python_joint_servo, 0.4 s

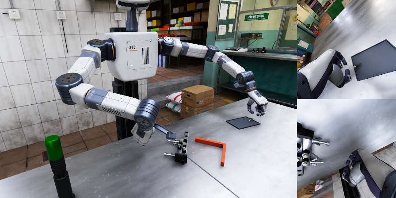R joints 67 36 -79 75 -75 102 -73, 474 -143 73, -60 71 -37, -15 -56 -81, 1, tips 18 35 106, 18 59 108, 7 43 74, -10 40 66, -21 39 60. L joints 57 73 -77 85 -109 34 -162, 572 484 29, 1 0 -100, -100 3 -1, 6, tips 18 -31 107, 18 -62 108, 7 -44 74, -10 -40 66, -21 -39 59. Torso joints 656. Camera 1041 -486 474, -81 48 -35, 51 86 -2
right.servo_j([1.161, 0.629, -1.374, 1.304, -1.301, 1.779, -1.268])
right.gripper.move(0.001)
right.move_thumb(0.018, 0.035, 0.106)
right.move_index(0.018, 0.059, 0.108)
right.move_middle(0.007, 0.043, 0.074)
right.move_ring(-0.010, 0.040, 0.066)
right.move_little(-0.021, 0.039, 0.060)
left.servo_j([0.988, 1.278, -1.347, 1.480, -1.903, 0.587, -2.836])
left.gripper.move(0.006)
left.move_thumb(0.018, -0.031, 0.107)
left.move_index(0.018, -0.062, 0.108)
left.move_middle(0.007, -0.044, 0.074)
left.move_ring(-0.010, -0.040, 0.066)
left.move_little(-0.021, -0.039, 0.059)
torso.move(0.656)

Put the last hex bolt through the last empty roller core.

right.move_thumb(0.017, 0.035, 0.106)
right.move_ring(-0.010, 0.040, 0.065)
right.move_little(-0.021, 0.039, 0.059)
left.servo_j([0.985, 1.278, -1.348, 1.497, -1.921, 0.588, -2.819])
left.gripper.move(0.007)
left.move_middle(0.007, -0.044, 0.075)
left.move_little(-0.021, -0.039, 0.060)
